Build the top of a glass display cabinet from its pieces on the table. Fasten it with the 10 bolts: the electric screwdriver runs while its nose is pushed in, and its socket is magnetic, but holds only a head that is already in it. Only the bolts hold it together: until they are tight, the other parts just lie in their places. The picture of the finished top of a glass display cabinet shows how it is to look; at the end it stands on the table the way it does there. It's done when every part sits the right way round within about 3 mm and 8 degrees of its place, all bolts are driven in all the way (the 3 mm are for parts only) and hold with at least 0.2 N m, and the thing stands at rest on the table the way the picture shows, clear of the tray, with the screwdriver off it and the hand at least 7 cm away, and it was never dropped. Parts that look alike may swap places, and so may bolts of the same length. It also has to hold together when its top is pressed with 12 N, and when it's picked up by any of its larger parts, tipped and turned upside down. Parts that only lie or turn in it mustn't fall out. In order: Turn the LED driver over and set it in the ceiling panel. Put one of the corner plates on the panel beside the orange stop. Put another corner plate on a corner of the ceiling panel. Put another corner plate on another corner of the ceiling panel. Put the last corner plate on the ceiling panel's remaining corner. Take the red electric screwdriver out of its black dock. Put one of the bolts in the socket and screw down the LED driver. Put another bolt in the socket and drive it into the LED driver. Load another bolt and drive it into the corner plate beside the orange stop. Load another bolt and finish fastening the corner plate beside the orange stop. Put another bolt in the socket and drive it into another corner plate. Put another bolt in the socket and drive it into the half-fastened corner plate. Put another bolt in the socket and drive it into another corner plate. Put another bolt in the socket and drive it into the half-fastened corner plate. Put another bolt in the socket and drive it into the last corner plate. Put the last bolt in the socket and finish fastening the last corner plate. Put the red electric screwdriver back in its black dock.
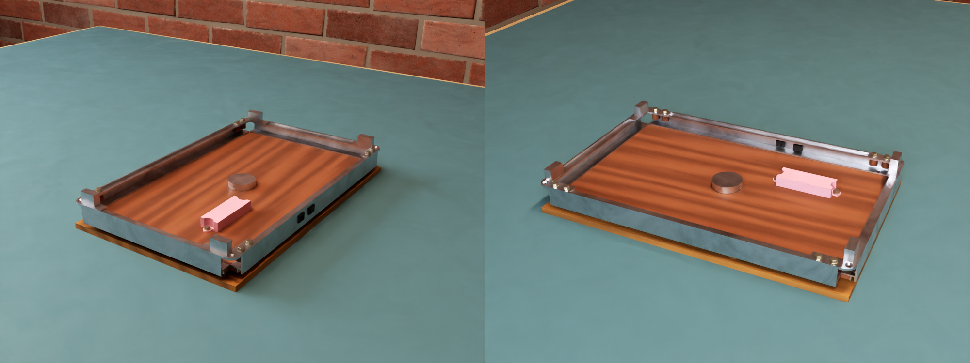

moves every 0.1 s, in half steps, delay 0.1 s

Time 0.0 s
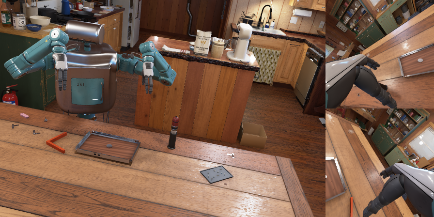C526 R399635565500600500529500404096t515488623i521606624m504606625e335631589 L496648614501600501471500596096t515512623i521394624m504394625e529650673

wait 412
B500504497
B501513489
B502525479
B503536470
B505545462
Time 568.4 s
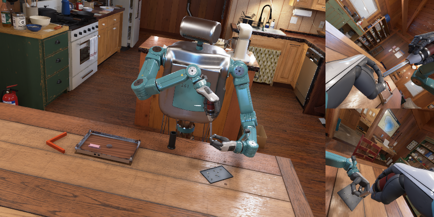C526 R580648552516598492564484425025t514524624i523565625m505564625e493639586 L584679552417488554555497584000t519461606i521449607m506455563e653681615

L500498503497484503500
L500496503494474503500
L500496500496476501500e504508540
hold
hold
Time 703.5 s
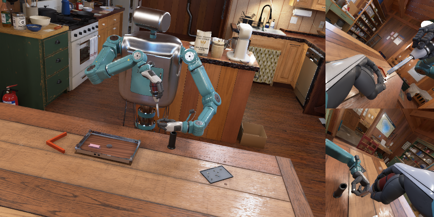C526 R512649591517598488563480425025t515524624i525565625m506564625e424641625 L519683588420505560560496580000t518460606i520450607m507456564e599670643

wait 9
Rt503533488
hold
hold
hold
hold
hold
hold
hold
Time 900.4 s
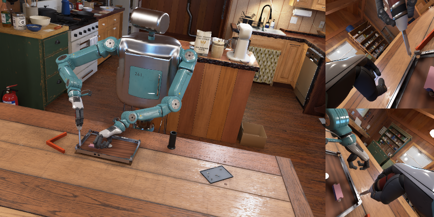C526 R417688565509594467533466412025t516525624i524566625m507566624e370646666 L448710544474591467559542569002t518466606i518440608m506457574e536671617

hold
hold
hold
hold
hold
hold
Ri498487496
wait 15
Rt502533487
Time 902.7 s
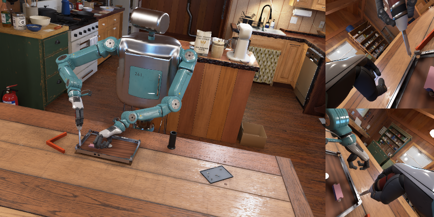C526 R417688565509594468533466412025t516525624i524566625m507566624e370646666 L448710544474591467559542569002t518466606i518440608m506457574e536671617

hold
Rm499487495
R500500500
R501504499503500503500
R503508497
R503506497
R501506499
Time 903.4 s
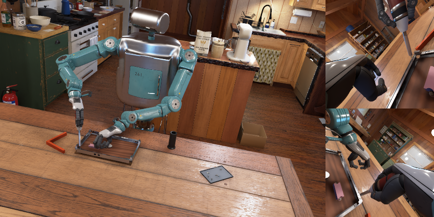C526 R417689565508595469533468411025t516525624i523566625m506565624e371646665 L448710544474591467559542569002t518466606i518440608m506457574e536671617

R500504500
R500502500
R500502500
hold
R501500501
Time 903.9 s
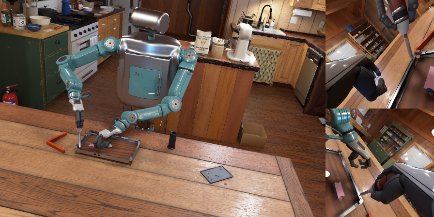C526 R418690565508595469533468411025t516525624i523566625m506565624e371647665 L448710544474591467559542569002t518466606i518440608m506457574e536671617

hold
R500500503
hold
hold
R500498503t501533487
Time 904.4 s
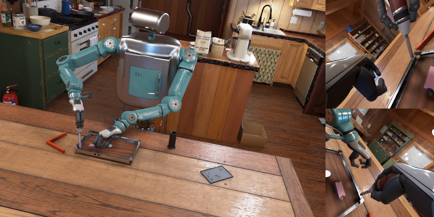C526 R418691565508595469533468411025t516525624i523566625m506565624e371647665 L448710544474591467559542569002t518466606i518440608m506457574e536671617

R498498504501500501500
R499498499504502502500
R503496489511502503500t502533487
R507494478518500508500
R511492471525498510500
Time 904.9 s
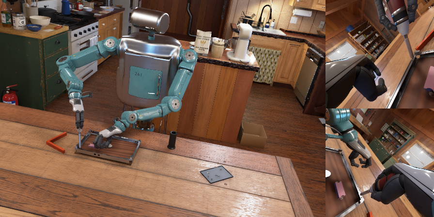C526 R418690563505597475534475409025t515526624i523566625m506566625e373647661 L448710544474591467559542569002t518466606i518440608m506457574e536671617

R512492465529500511500
R515494463529500511500m500487494
R513494467526500511500
R510494475521500508500
R507496483512500505500
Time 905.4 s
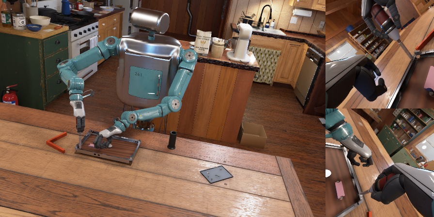C526 R421690556497600498535499406025t515525624i524566625m506566624e379647646 L448710544474591467559542569002t518466606i518440608m506457574e536671617

hold
hold
hold
hold
hold
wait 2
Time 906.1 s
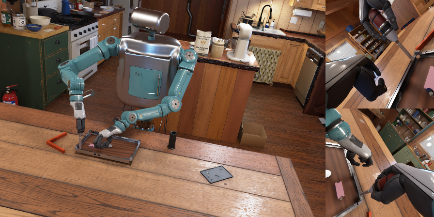C526 R421690555496600501535503406025t515525624i523566625m506566624e382646641 L448710544474591467559542569002t518466606i518440608m506457574e536671617

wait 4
R499502499
R497504500
R500504500
R500504500
Rt503533487
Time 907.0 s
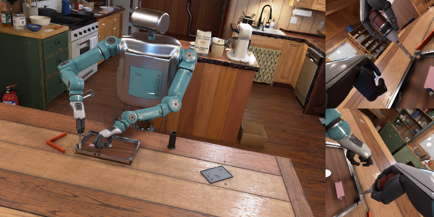C526 R421690555496600501535502406025t515525624i524566625m506566624e382646641 L448710544474591467559542569002t518466606i518440608m506457574e536671617

hold
hold
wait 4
R499506501
R499508501
R499510501
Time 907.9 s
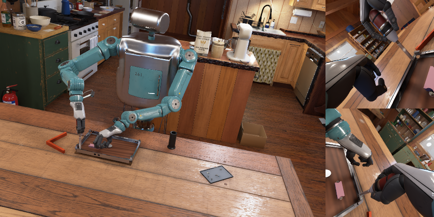C526 R421690555496600501535502406025t516525624i524566625m506565624e382646641 L448710544474591467559542569002t518466606i518440608m506457574e536671617

R497512500
R497514500
hold
R499512501
R499512501
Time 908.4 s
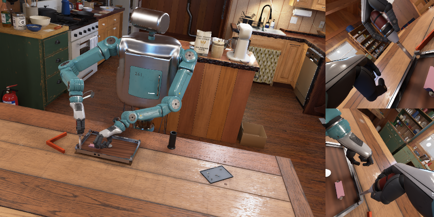C526 R421691555496600501535502406025t516525624i524566625m506565624e382646641 L448710544474591467559542569002t518466606i518440608m506457575e536671617

R499512501
hold
R499512501
Rm499488495
R499512501
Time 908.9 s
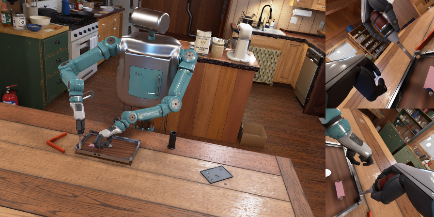C526 R421691555496600501535502406025t516525624i524566625m506565624e382647642 L448710544474591467559542569002t518466606i518440608m506457574e536671617

R501512501
hold
R499512501
hold
hold
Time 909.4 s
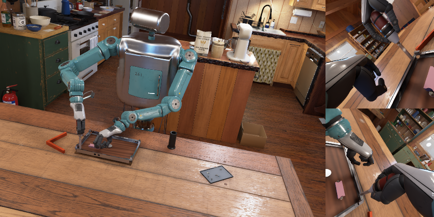C526 R421691555496600501535502406025t516525624i523566625m506565624e382647642 L448710544474591467559542569002t518466606i518440608m506457574e536671617

hold
R500512500t502533487
hold
R499512501
hold
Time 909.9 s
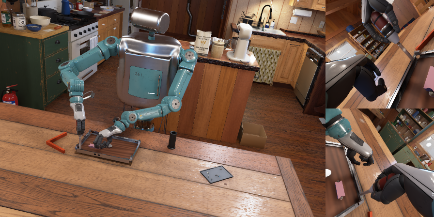C526 R421692555496600501535502406025t515525624i523566625m506565624e382647641 L448710544474591467559542569002t518466606i518440608m506457575e536671617

hold
hold
R499512501
hold
hold
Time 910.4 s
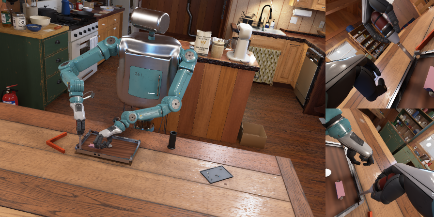C526 R421692555496600501535502406025t515525624i523566625m506565624e382647642 L448710544474591467559542569002t518466606i518440608m506457574e536671617

hold
hold
hold
hold
hold
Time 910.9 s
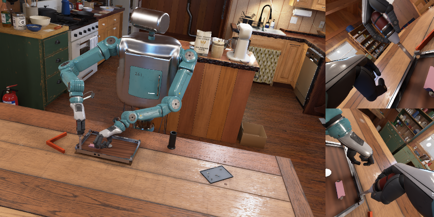C526 R421692555496600501535502406025t515525624i523566625m506565624e382647642 L448710544474591467559542569002t518466606i518440608m506457574e536671617

Rt509533487
Rt510534487i498489496
R497512500m500487495
hold
Ri498487496
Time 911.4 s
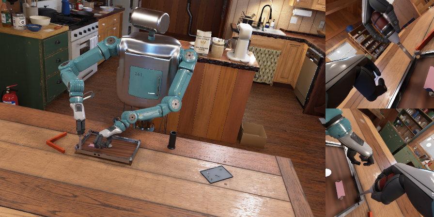C526 R421692555496600501535502406025t515525624i524565625m506565624e382647642 L448710544474591467559542569002t518466606i518440608m506457574e536671617

hold
R499510501
R499506501
R499502501
R498500504499500501500
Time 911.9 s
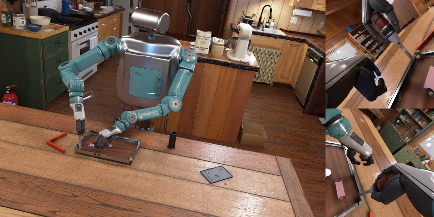C526 R421692555496600501535502406025t515525624i524566625m506566624e382647642 L448710544474591467559542569002t518466606i518440608m506457574e536671617

R498500507494500500500
R494502514488500495500
R489504524481500493500t505534487
R487506528476500492500e466500561
R489506529474500492500
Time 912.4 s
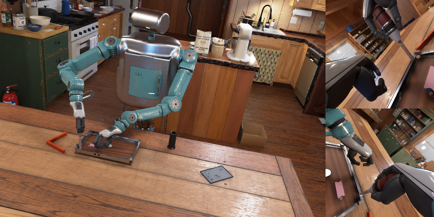C526 R420691558499600490535491407025t515525624i524566625m506566624e377647651 L448710544474591467559542569002t518466606i518440608m506457574e536671617

R490508528475500490500
R490510525476500492500
R490510522479500492500
R492510521483500493500
R495508518486500496500
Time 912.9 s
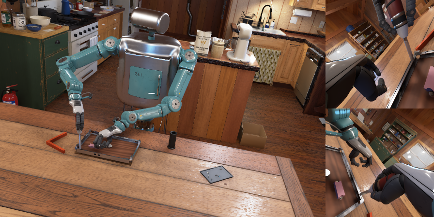C526 R418692563507596471534471411025t516525624i524566625m506565624e372648662 L448710544474591467559542569002t518466606i518440608m506457574e536671617

R496506517489500497500
R498502513
R500496506
R500492503t503533487
R501488501
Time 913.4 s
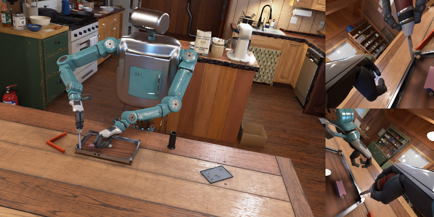C526 R417693566509593464533463413025t517525624i524566625m506565624e371648668 L448710544474591467559542569002t518466606i518440608m506457574e536671617

R501486501
R500484500
Rt502533487
hold
hold
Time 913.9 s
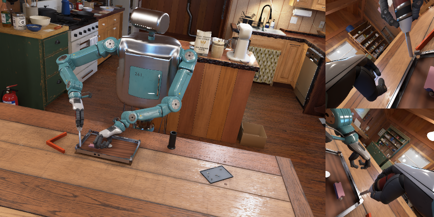C526 R417690567509593464533463413025t516525624i524566625m506565624e370647668 L448710544474591467559542569002t518466606i518440608m506457574e536671617

hold
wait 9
Rt501533487
hold
hold
hold
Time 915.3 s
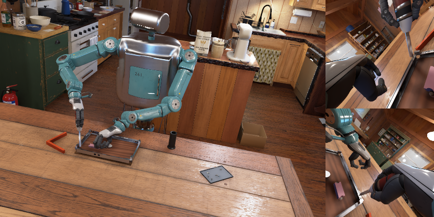C526 R417690567509593464533463413025t516525624i524566625m506566624e370647668 L448710544474591467559542569002t518466606i518440608m506457574e536671617

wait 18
Ri497486495
hold
hold
Ri498486496
hold
hold
hold
hold
hold
hold
hold
hold
hold
hold
hold
hold
hold
hold
hold
hold
hold
Rt501533487
hold
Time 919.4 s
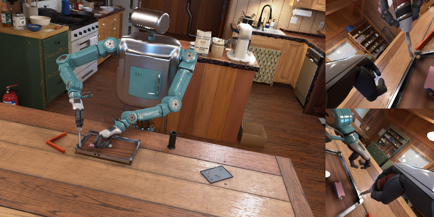C526 R417690567509593464533463413025t515525624i523566625m506566624e370647668 L448710544474591467559542569002t518466606i518440608m506457574e536671617

hold
hold
hold
hold
hold
hold
hold
hold
hold
hold
hold
hold
hold
hold
hold
hold
hold
hold
hold
hold
hold
hold
hold
hold
hold
hold
hold
hold
hold
hold
hold
hold
hold
hold
hold
hold
hold
hold
hold
hold
hold
Rt502533487
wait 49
R504484502 L506488500501498501500e510498493
R513460502501498501500 L514470501501494501500t500499500e526496487
R530446503504496502500 L534466502503488503500t500495500i500505500
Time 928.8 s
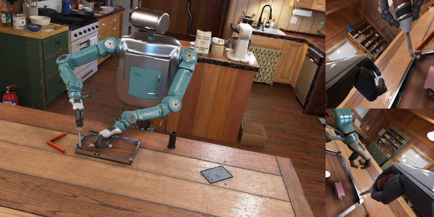C526 R418688567509593464533463413025t515525624i523566625m506566624e370645668 L449708544474591467558542570002t518466606i518440608m506457575e538671615

R551446503506494503500 L559474500503480506500
R573452504507492505500 L579484498505470509500i501505500
R586456506508490506500 L591490499507464510500i501505500e546534539
R593460508510488505500 L598494498507460510500i501505500
R596458508510488505500 L602494497507456510500t500497500e541528539
